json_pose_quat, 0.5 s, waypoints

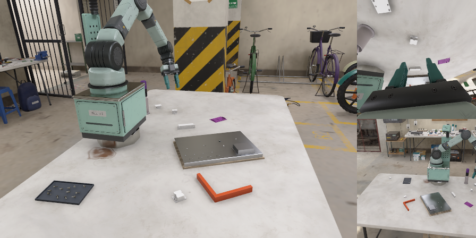R 152 402 913, 28 -35 -89, 78 62 0, 50. Camera 550 -932 1271, -25 89 -37, 97 26 -2
{"arm": {"position": [0.152, 0.402, 0.913], "rotation": [0.209, 0.421, 0.877, -0.101], "gripper": 0.050}}

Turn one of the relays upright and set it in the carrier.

{"arm": {"position": [0.040, 0.450, 0.811], "rotation": [0.339, 0.434, 0.815, -0.182]}}
